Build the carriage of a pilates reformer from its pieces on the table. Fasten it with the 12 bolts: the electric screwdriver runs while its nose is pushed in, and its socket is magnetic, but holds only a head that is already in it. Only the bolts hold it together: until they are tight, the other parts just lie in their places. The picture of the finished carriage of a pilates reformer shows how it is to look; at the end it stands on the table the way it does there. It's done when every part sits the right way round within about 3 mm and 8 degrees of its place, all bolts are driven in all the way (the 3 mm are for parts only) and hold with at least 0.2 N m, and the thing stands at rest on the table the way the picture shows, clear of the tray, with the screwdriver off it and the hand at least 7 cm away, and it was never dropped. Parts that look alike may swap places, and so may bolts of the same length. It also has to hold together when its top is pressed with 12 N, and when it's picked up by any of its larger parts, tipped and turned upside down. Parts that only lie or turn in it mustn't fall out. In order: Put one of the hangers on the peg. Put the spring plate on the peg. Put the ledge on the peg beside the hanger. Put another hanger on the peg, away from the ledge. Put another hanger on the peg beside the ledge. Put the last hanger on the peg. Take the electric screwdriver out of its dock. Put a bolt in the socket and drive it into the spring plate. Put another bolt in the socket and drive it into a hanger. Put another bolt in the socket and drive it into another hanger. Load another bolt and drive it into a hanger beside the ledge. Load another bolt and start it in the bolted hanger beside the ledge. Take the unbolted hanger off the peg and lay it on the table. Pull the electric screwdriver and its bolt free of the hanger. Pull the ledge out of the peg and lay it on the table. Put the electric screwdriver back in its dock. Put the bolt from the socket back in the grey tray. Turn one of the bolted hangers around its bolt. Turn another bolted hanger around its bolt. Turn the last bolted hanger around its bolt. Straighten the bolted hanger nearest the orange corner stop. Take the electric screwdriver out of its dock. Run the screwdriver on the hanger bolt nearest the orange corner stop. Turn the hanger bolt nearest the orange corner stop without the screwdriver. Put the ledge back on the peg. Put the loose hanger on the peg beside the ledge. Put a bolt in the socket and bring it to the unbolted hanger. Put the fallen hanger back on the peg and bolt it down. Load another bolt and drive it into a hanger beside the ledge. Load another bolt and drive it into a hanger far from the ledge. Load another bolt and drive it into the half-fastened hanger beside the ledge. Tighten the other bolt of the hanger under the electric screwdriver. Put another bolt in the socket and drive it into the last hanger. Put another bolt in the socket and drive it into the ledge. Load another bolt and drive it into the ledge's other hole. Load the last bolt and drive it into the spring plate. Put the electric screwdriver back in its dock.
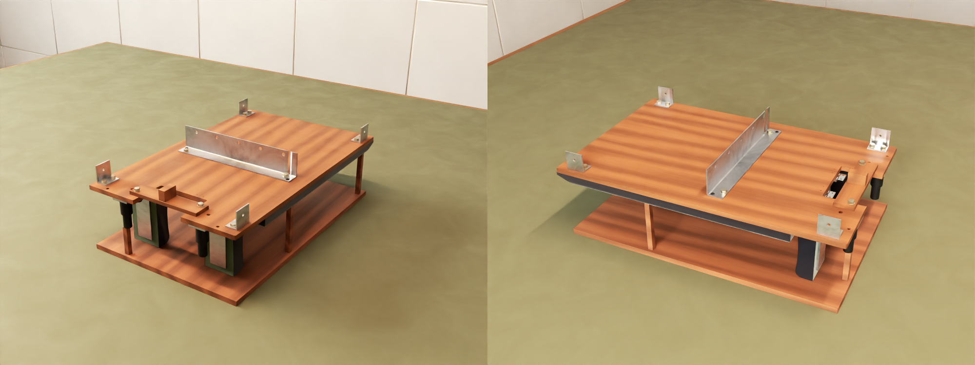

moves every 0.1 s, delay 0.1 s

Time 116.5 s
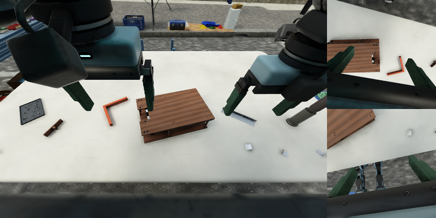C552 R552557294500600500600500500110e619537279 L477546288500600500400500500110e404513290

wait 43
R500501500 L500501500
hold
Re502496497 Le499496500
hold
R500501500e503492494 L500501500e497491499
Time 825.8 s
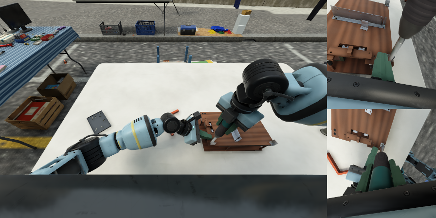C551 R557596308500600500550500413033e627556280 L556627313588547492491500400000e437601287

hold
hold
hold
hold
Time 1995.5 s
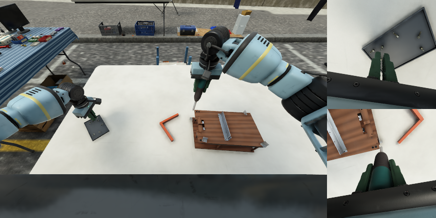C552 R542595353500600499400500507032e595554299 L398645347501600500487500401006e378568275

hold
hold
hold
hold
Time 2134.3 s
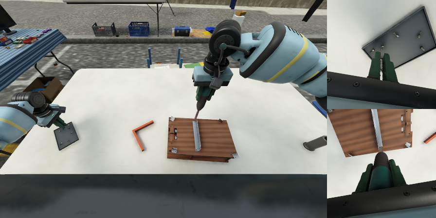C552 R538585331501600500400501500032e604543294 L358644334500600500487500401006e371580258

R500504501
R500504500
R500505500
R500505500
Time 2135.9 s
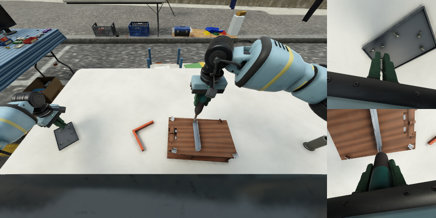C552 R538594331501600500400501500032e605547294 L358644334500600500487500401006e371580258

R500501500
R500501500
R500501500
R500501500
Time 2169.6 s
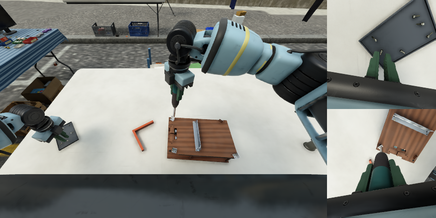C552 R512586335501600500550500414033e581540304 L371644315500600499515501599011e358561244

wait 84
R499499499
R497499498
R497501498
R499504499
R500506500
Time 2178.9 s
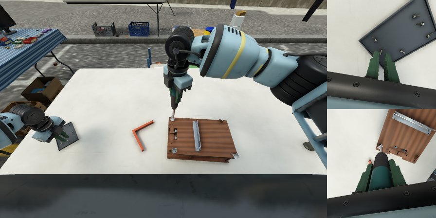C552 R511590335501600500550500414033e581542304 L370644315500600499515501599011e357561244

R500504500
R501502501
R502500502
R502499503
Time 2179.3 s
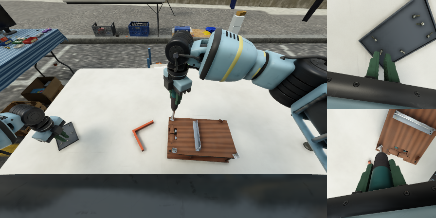C552 R512592335501600500550500414033e581543304 L371644315500600499515501599011e358561244

R502498503
R501498503
R501498504
hold
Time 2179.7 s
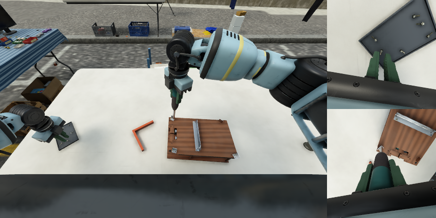C552 R512591337501600500550500414033e581543304 L371644315500600499515501599011e358561244

hold
R499498499
R499497498
R500497498
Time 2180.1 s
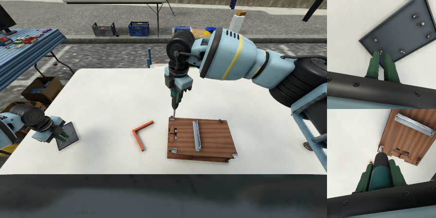C552 R512591337501600500550500414033e581542304 L371644315500600499515501599011e358561244

hold
R500498500
hold
hold
hold
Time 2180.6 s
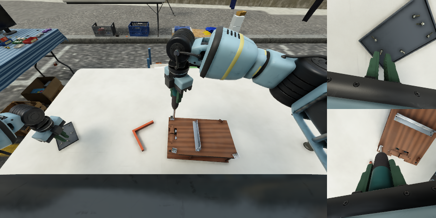C552 R512591337501600500550500414033e581542304 L370644315500600499515501599011e357561244

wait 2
R500498500
R500496500
R500492500
R500488500
R501487500
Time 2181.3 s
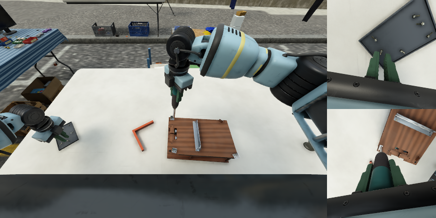C552 R512588337501600500550500414033e581541304 L371644315500600499515501599011e358561244

R501491499
R501495499500499500500
R502497500
hold
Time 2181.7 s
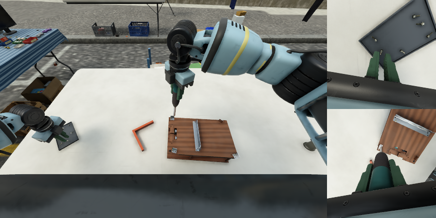C552 R513586337501600500551500414033e581540304 L370644315500600499515501599011e358561244

hold
hold
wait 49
R500500498
R499502496
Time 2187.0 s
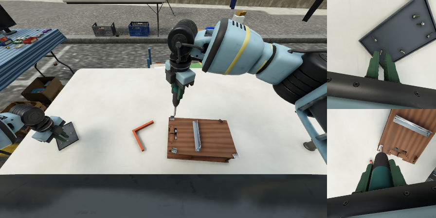C552 R513586337501600500551500414033e581540303 L371644315500600499515501599011e358561244

R499503495
R499503496
R499503496
R499503496e501499499
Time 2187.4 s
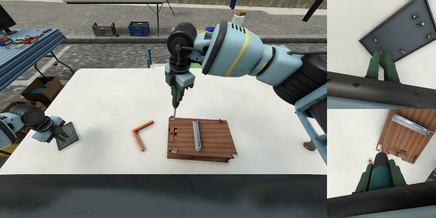C552 R512587335501600501551500414033e582541303 L371644315500600499515501599011e358561244

R499503496
R499503496
R499505497
R499504499
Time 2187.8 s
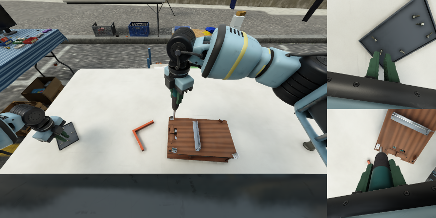C552 R512590334501600500551500414033e582542304 L371644315500600499515501599011e358562244

R500504500
R500503500
R500502500
R500502500
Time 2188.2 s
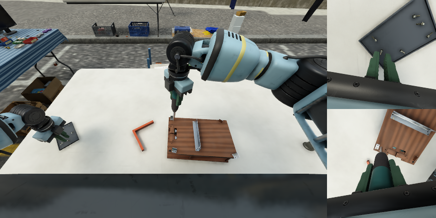C552 R512592333501600501551500414033e582543303 L371644315500600499515501599011e358561244

R500501500
R500501500
hold
R500501499
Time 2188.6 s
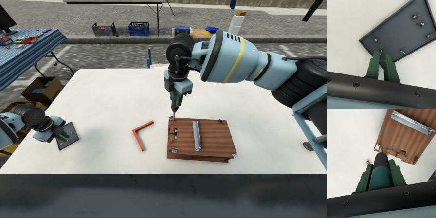C552 R512593334501600501551500414033e582543303 L371644315500600499515501599011e358561244

hold
R500501500
R500499500
hold
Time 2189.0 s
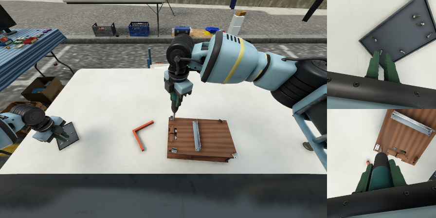C552 R512593333501600500551500414033e582543303 L370644315500600499515501599011e358561244

hold
hold
hold
hold
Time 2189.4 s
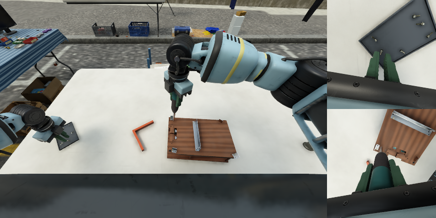C552 R512593333501600500551500414033e582543303 L371644315500600499515501599011e358561244

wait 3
R500498500
R500495500
R500491500
R500486500
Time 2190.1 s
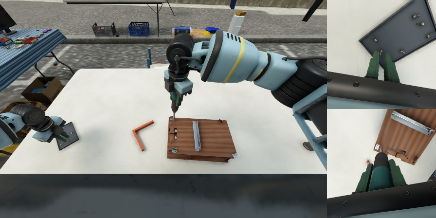C552 R512591333501600500551500414033e582542303 L371644315500600499515501599011e358561244

R501486503
R502488508
R503492509
R502495506
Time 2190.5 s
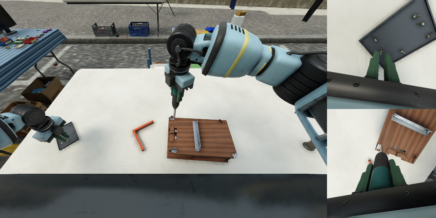C552 R513587336501600500551500414033e582540304 L371644315500600499515501599011e358561244

R501498503
R500498502
hold
hold
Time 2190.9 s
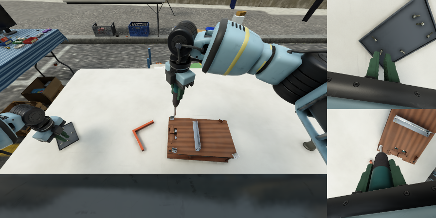C552 R513586337501600500551500414033e581540304 L370644315500600499515501599011e358561244

R500499500
hold
hold
hold
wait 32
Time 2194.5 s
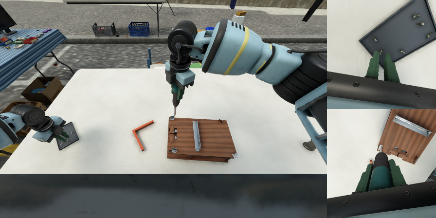C552 R513586337501600500551500414033e581540304 L371644315500600499515501599011e358561244

hold
hold
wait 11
R499500499
R498502498
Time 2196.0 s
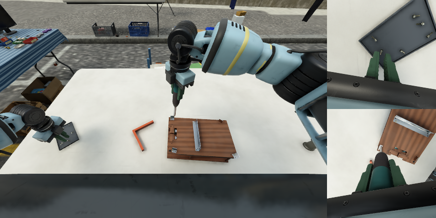C552 R513586337501600501551500414032e581540304 L371644315500600499515501599011e358561244

R497503498
R498504499
R500505500
R500505500
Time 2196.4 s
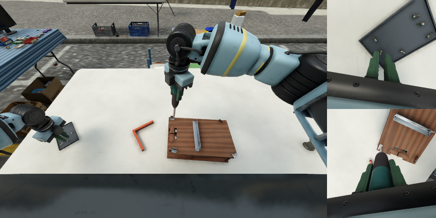C552 R512588337501600500551500414032e581541304 L370644315500600499515501599011e358561244

R500504500
R500504501
R500503501
R500502501
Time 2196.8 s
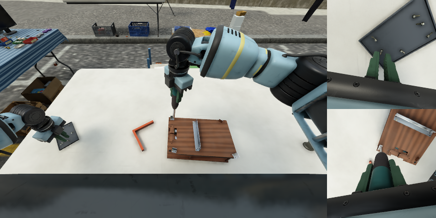C552 R512591337501600500551500414032e581542304 L370644315500600499515501599011e358561244

R500502501
R500502501
R500502500
R500501500
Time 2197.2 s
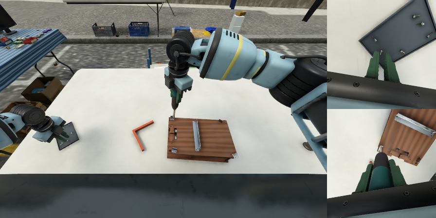C552 R512592337501600501551500414032e581543304 L371644315500600499515501599011e358561244

R500501500
R500501500
R500502500
R500501500
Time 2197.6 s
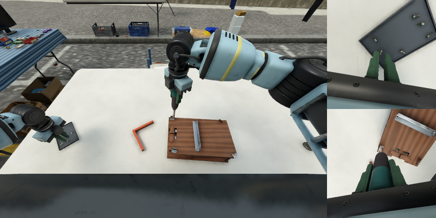C552 R512593337501600500551500414032e581543304 L371644315500600499515501599011e358561244

R500501500
R500501500
R500501500
R500501500
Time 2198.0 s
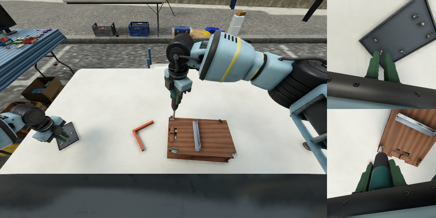C552 R512594337501600500551500414032e581544304 L371644315500600499515501599011e358561244

R500501500
R500499500
hold
hold
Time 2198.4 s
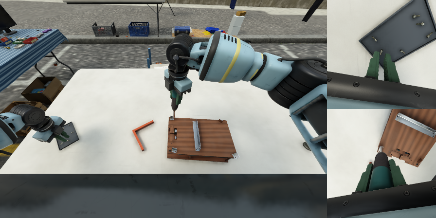C552 R512594338501600500551500414032e581544304 L370644315500600499515501599011e358561244

hold
hold
hold
hold
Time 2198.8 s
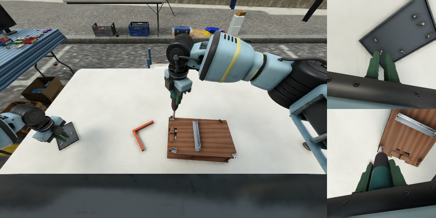C552 R512594337501600500551500414032e581544304 L371644315500600499515501599011e358561244

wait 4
R500499499
R500500499
hold
hold
R500500499
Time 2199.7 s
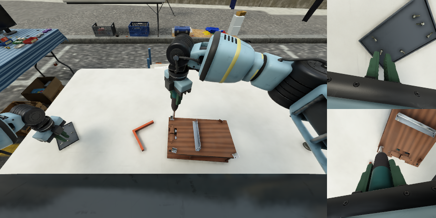C552 R512594337501600501551500414032e581544304 L371644315500600499515501599011e358561244

hold
R500500500
R500500501
hold
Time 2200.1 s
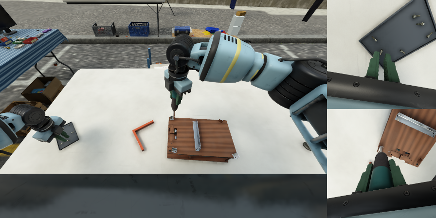C552 R512594337501600500551500414032e581544304 L370644315500600499515501599011e358561244

R500500501
hold
R501500500
hold
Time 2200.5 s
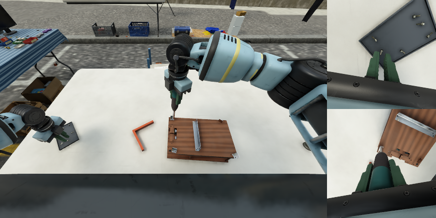C552 R512594337501600500551500414032e581544304 L371644315500600499515501599011e358561244

R501499499
hold
R500500499
R499500499
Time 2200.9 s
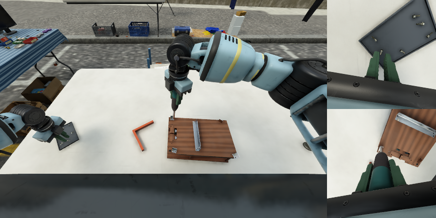C552 R512594337501600501551500414032e581544304 L371644315500600499515501599011e358561244

hold
R499500500
R500500501
hold
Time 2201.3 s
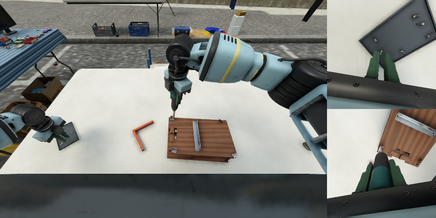C552 R512594337501600500551500414032e581544304 L371644315500600499515501599011e358561244

hold
hold
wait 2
Re500510500
hold
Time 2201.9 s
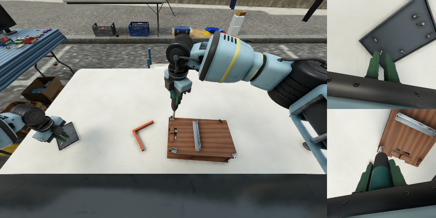C552 R512594337501600500551500414032e581545304 L370644315500600499515501599011e358562244

R500499500
hold
hold
hold
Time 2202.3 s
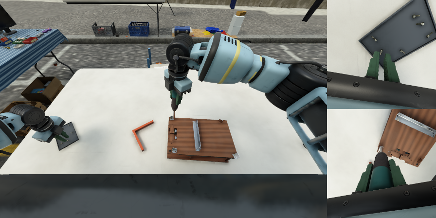C552 R512594337501600500551500414032e581546304 L371644315500600499515501599011e358561244

hold
hold
hold
hold
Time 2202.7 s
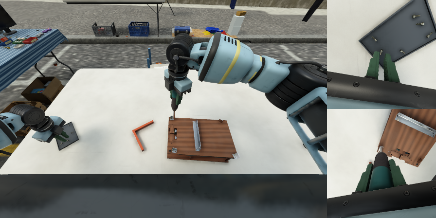C552 R512594337501600500551500414032e581546304 L370644315500600499515501599011e358561244

hold
hold
hold
hold
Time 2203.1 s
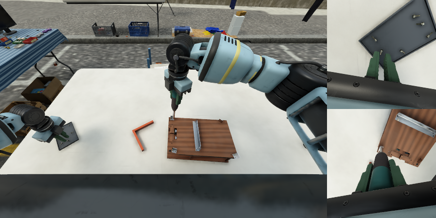C552 R512594337501600500551500414032e581546304 L371644315500600499515501599011e358561244

hold
hold
hold
hold
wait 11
